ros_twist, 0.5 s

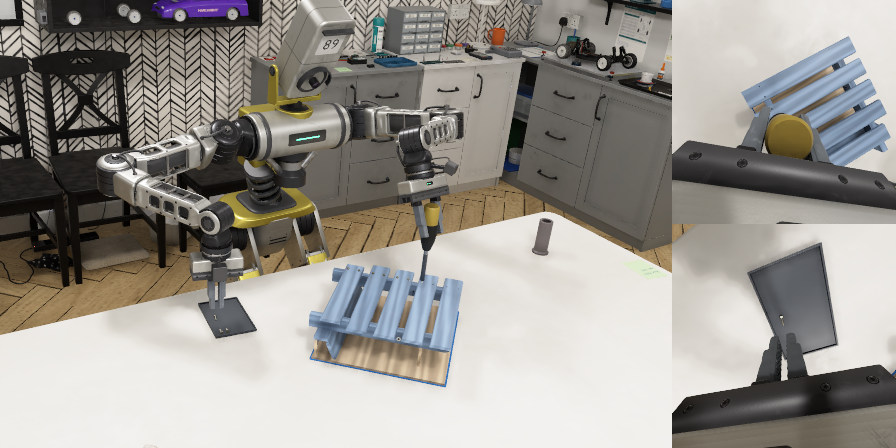R 361 -397 57, 0 0 -100, 29 96 0, 9. L 570 38 232, 44 1 -90, 0 -100 -1, 36. Base. Camera 1645 -1066 944, -72 55 -42, 58 81 7

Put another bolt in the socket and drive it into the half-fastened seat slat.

right_twist: {linear: {x: 0.000, y: 0.000, z: 0.000}, angular: {x: 0.00, y: 0.00, z: 0.00}}
right_gripper: {position: 0.009}
left_twist: {linear: {x: -0.002, y: 0.000, z: -0.003}, angular: {x: 0.00, y: 0.00, z: 0.00}}
left_gripper: {position: 0.026}
cmd_vel: {linear: {x: 0.000, y: 0.000}, angular: {z: 0.000}}
